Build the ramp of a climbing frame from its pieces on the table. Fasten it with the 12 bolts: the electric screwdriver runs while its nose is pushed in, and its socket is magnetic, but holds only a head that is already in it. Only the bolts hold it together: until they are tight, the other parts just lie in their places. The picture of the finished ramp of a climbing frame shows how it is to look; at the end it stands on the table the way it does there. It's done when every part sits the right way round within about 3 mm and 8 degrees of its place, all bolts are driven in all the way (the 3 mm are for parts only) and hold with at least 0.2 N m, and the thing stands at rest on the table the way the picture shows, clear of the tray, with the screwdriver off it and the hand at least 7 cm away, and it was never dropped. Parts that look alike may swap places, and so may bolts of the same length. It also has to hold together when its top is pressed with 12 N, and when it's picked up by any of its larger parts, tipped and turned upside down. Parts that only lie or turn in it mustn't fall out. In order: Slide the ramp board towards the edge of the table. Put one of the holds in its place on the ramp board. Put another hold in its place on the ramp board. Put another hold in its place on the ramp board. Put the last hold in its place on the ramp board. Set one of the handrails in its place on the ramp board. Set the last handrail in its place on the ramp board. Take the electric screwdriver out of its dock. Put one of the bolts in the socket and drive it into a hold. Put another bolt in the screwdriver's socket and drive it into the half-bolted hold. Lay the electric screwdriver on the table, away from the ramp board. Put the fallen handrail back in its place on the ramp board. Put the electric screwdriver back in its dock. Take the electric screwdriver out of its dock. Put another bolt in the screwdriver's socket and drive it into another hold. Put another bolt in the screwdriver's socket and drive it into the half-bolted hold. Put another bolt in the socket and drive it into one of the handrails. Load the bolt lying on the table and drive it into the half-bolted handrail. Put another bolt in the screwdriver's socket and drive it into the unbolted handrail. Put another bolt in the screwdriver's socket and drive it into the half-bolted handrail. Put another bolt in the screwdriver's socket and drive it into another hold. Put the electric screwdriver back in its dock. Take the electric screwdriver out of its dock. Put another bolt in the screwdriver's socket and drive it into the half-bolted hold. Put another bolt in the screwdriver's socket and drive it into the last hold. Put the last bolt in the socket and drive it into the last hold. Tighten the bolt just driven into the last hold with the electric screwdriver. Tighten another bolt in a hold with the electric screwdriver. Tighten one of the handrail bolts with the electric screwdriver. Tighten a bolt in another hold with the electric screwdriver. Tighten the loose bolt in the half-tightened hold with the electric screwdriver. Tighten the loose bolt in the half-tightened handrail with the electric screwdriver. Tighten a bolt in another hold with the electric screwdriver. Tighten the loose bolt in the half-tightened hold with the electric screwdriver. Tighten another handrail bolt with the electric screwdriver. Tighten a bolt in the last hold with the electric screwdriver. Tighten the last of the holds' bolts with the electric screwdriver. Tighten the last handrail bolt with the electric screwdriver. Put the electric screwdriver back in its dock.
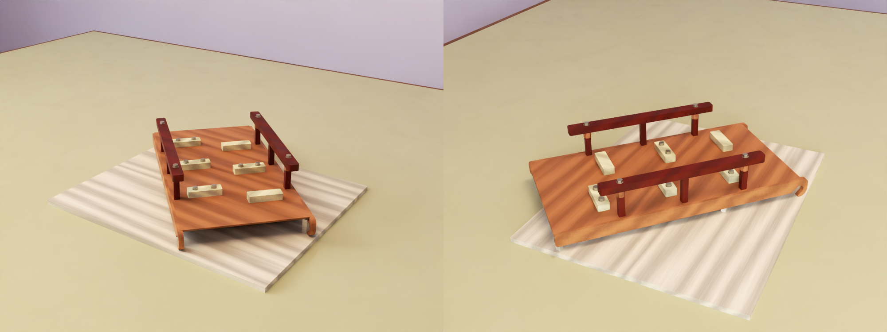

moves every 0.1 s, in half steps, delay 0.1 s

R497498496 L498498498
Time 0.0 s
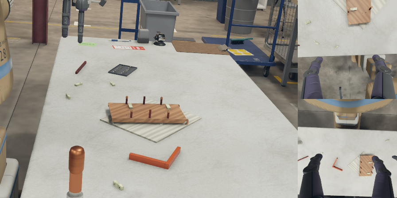C521 R445585617500600500490500599126t500426646i500574647e418524568 L447609693500600500511500401126t500575646i500426647e403537724

hold
hold
L497496496
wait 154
Lt500499500i500501500
R497500496 L500498498t500488500i500512500
R499502494 L500500498500498500500i500512500
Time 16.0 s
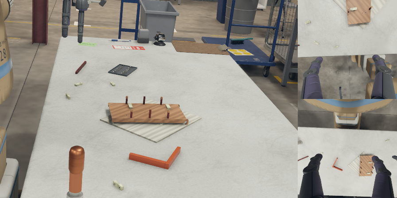C521 R445585617499600500490500599126t500426646i500574647e418524568 L447609693500600500511500401126t500575646i500426647e403537724

R503510483e516498479 L508508499500488500500t500489500i500511500e504494491
R509520470 L520518500500478500500t500493500i500511500e510492486
R516534454e543496439 L538532499502464500500t500494500i500511500e525496481
R524546443e543498429 L551546499502450500500t500495500i500511500
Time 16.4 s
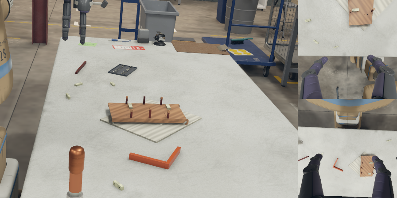C521 R445587615499600500490500599126t500426646i500574647e422523564 L448611693500600500516500401105t500561646i500439647e404536723

R526556434e540500423 L559556499500440498500t500494500i500511500
R523556430 L561560501500436498500t500493499i500511495
R523558426 L565562500500434498500t500492500i500511491
R526558424 L569562499502434498500t500492499i500513484
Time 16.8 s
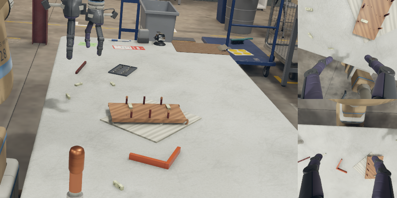C521 R451599602499600500490500599126t500426646i500574647e430524548 L461623693499600500554501416080t500552646i500456646e415540719

R528560423e535524438 L569562501502434498500t500492496i500511488
R529558425 L570562503501432496500t500492493i500511493
R525558426 L568562503501432496500t500492490i500510498
R523558428 L566562504502434498500t500488488i500506500
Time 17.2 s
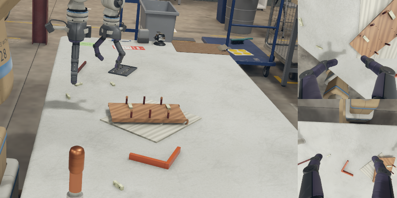C521 R457611586499600500489500599126t500426646i500574647e438529534 L476636694499600500587501450054t500541642i500471631e427550714

R523560426 L566560504500436498500t500490491i500505500
R527560428 L565558502500438498500t500492495i500504500
R529560427 L555550500502446498500t500495499
R527560430 L540538498502456498500t500495500
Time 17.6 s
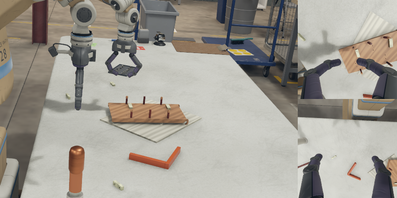C521 R463624572499600500489500599126t500426646i500574647e443536522 L490649695499600500600501493034t500529630i500478631e438562705

R525558428 L524522497501472496500t500494500
R525556428 L512512500500484498500t500495499i500502499
R527554428 L504504499500494498500t500494498i500507497
R528554432e509552453 Lt500493497i500511495
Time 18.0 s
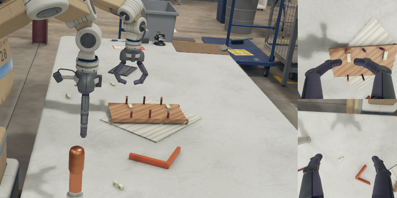C521 R468635559499600500489500599126t500426646i500574647e446544512 L496655695499600500599500515026t500523630i500480631e443569698

R523548441 Lt500500501i500498501
R517538452
R511522470
R503512485 Lt500501500
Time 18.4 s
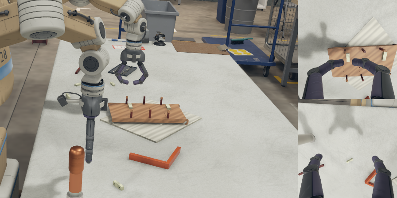C521 R474647545499600500489500599126t500426646i500574647e447553504 L497655695500600500599500516019t500519630i500483630e443569698

hold
R498498500
hold
hold
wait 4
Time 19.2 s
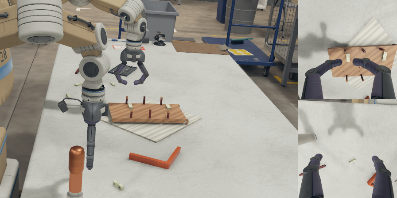C521 R474649542499600500489500599126t500426646i500574647e447554502 L497655695500600500599500516023t500520630i500480631e443569698

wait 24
L494504499
L492512500
L489528498
L485542497500498500500
L485546497
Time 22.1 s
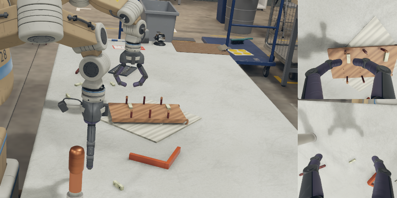C521 R474649543499600500489500599126t500426646i500574647e447554502 L496658694500600500599500516023t500520630i500480631e443571699

L487546498
L491540498
L496534499
L498524498
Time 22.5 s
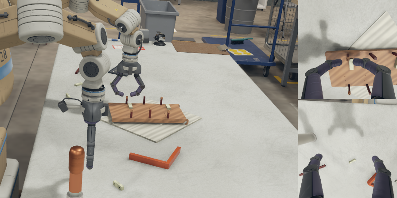C521 R474649543499600500489500599126t500426646i500574647e447554502 L494667694499600500599501517023t500520630i500480631e443576700

L496516499
L496506501
L496500501
hold
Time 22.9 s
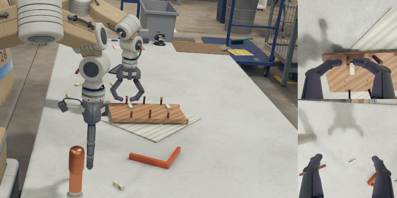C521 R474649543499600500489500599126t500426646i500574647e447554502 L494672694500600500599500517023t500520630i500480631e443579700

Lt500496500i500504500
Lt500496499i500504498
Lt500492496i500512494
Lt500488494i500518490
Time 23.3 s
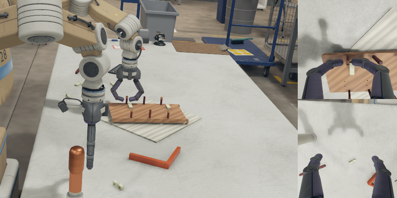C521 R474649543499600500489500599126t500426646i500574647e447554502 L494672694500600500599500517016t500517629i500484630e443579700

Lt500489494i500517490
Lt500504503i500494505
Li500496505
Lt500498500i500505500
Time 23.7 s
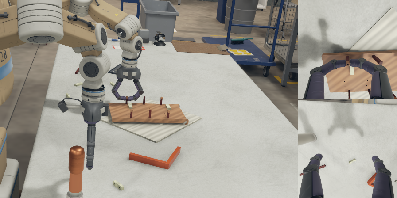C521 R474649543499600500489500599126t500426646i500574647e447554502 L494672694500600500599500517007t500513628i500490628e443579700

Lt500489495i500516491
Lt500487493i500519488
L496494501t500491495i500514491
Lt500489494i500518490
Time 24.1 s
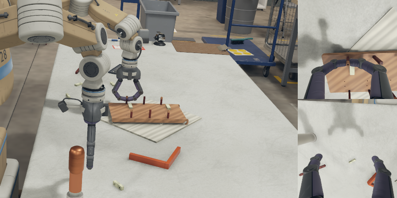C521 R474649543499600500489500599126t500426646i500574647e447554502 L494673694500600500599500517002t500511628i500492628e443579700

Lt500488493i500518488
Lt500487492i500519487
Li500520487
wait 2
L492496500
L485496499500498500500t500486491
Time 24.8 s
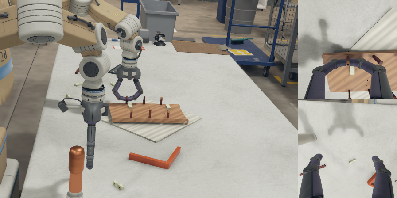C521 R474649543499600500489500599126t500426646i500574647e447554502 L494672694500600500599500517001t500511629i500493629e443579700

L479496498500496500500
L469496498500494498500i500519486
L461496497500492498500e484504536
Re504506499 L455496496500490500500
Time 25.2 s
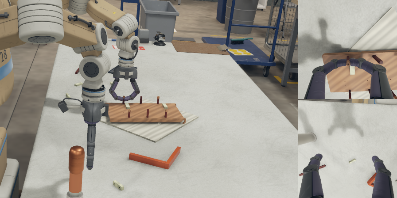C521 R474649543499600500489500599126t500426646i500574647e447554502 L490672693500600500598500520001t500511630i500493630e442578704

L452496495500490500500e482502534
Re500512500 L448500496500490500500
L448496494500490500500e480494532
L446500496500490500500
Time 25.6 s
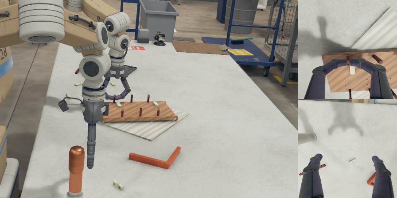C521 R474649543499600500489500599126t500426646i500574647e448554502 L481672692500600500596499527001t500511630i500493630e437578713

L450494495500490500500
L452494495498490500500
L454496494498490502500
L452496495500490502500
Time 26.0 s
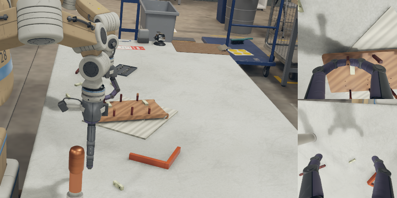C521 R474649543499600500489500599126t500426646i500574647e447555502 L472672692500600500594499534001t500510630i500493630e433578720

L453496497500490500500
L450494495500490500500
L452494495500490500500
L456494494500490500500
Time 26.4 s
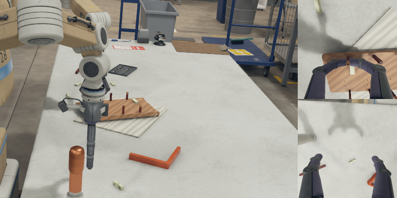C521 R474649543499600500489500599126t500426646i500574647e447555502 L463672691500600500591500541001t500510630i500493630e429579724

L463496497500492500500
L473496497500494500500
L481496497
hold
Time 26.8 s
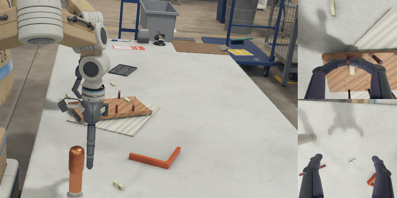C521 R474649543499600500489500599126t500426646i500574647e447555502 L456672690500600500589500546001t500510630i500493630e426579727

L494498499t500491494i500513492
L498498498t500499499i500503499
Lt500502500i500499500
Lt500503500i500497500
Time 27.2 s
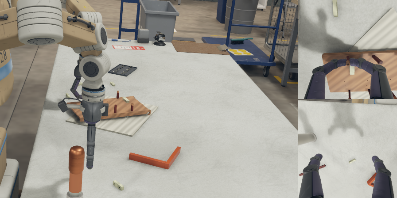C521 R474649543499600500489500599126t500426646i500574647e447555502 L454672690500600500589500546001t500511630i500493630e425579728

hold
L498498498500498500500
Lt500505500i500493500
Lt500504500
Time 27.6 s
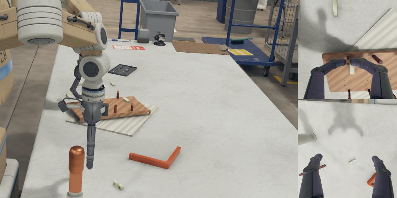C521 R474649543499600500489500599126t500426646i500574647e447555502 L454672690500600500588500547007t500514630i500490630e425579728

hold
hold
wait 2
Lt500503500i500496500
hold
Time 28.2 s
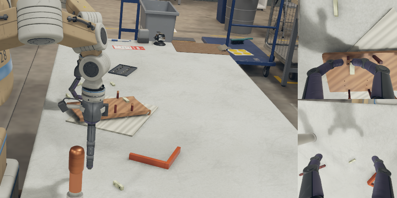C521 R474649543499600500489500599126t500426646i500574647e447555502 L454672690500600500588500547018t500518630i500484630e425579728

hold
hold
L498494500
L498488500
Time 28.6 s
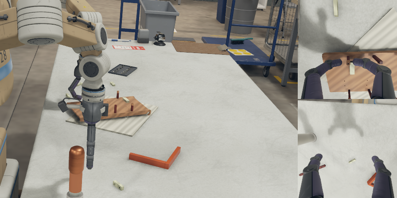C521 R474649543499600500489500599126t500426646i500574647e447555502 L454672690500600500588500547024t500521630i500480630e425579728

L498476498e500482498
Re502498502 L498456498e498462498
L496438501e495446497
L500430500e493438495
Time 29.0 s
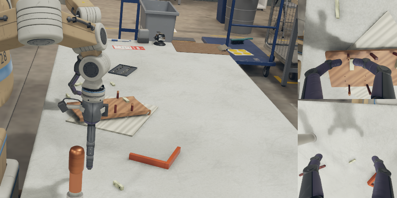C521 R474649543499600500489500599126t500426646i500574647e447556502 L454666690500600500588500547024t500521630i500480630e425576728

L498440500e493446493
L498458500
L500474500
hold
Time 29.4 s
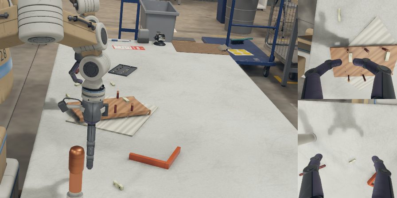C521 R474649543499600500489500599126t500426646i500574647e447555502 L454656690500600500588500547024t500521630i500480630e423565728

hold
hold
hold
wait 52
B501504500
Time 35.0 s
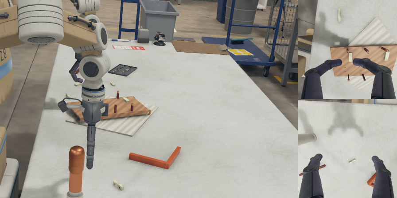C521 R474649543499600500489500599126t500426646i500574647e447555502 L455655690500600500588500547024t500521630i500480630e423564727

B502515500
B504529500
B506542500
L497500507 B507552500
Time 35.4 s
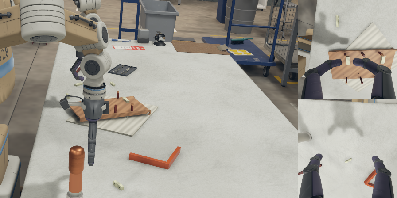C521 R475649548499600500490499599126t500426646i500574647e448555508 L455655695500600501588500547024t500521630i500480630e423564733

B508559500
B509563501
B509561501
B508556500
